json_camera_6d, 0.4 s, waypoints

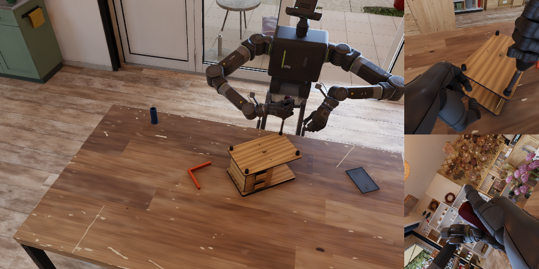R 438 -164 1534, 86 -50 10, 40 54 -74, 0, tips 67 96 77, 21 33 81, 5 28 67, -11 26 62, -27 37 71. L 494 -37 1600, -55 49 67, 26 -67 70, 5, tips 17 -33 107, 18 -62 108, 6 -43 74, -10 -40 66, -21 -39 60. Base. Camera 2065, -1 -73 -69
{"right": {"position": [0.438, -0.164, 1.534], "rotation": [-0.310, -0.678, -0.667, 0.402, 0.542, -0.738], "gripper": 0.000, "thumb": [0.067, 0.096, 0.077], "index": [0.021, 0.033, 0.081], "middle": [0.005, 0.028, 0.067], "ring": [-0.011, 0.026, 0.062], "little": [-0.027, 0.037, 0.071]}, "left": {"position": [0.494, -0.037, 1.600], "rotation": [-0.795, -0.559, -0.236, 0.260, -0.665, 0.700], "gripper": 0.005, "thumb": [0.017, -0.033, 0.107], "index": [0.018, -0.062, 0.108], "middle": [0.006, -0.043, 0.074], "ring": [-0.010, -0.040, 0.066], "little": [-0.021, -0.039, 0.060]}, "base": [0.000, 0.000, 0.000]}

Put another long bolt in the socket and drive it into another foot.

{"right": {"position": [0.435, -0.197, 1.505], "rotation": [-0.311, -0.680, -0.664, 0.401, 0.539, -0.740], "gripper": 0.000, "thumb": [0.064, 0.095, 0.080], "index": [0.021, 0.033, 0.075], "middle": [0.005, 0.030, 0.061], "ring": [-0.011, 0.028, 0.057], "little": [-0.027, 0.037, 0.068]}, "left": {"position": [0.494, -0.037, 1.600], "rotation": [-0.795, -0.559, -0.236, 0.260, -0.665, 0.700], "gripper": 0.005, "thumb": [0.017, -0.033, 0.107], "index": [0.018, -0.062, 0.108], "middle": [0.006, -0.043, 0.075], "ring": [-0.010, -0.041, 0.066], "little": [-0.021, -0.039, 0.060]}, "base": [0.000, 0.000, 0.000]}
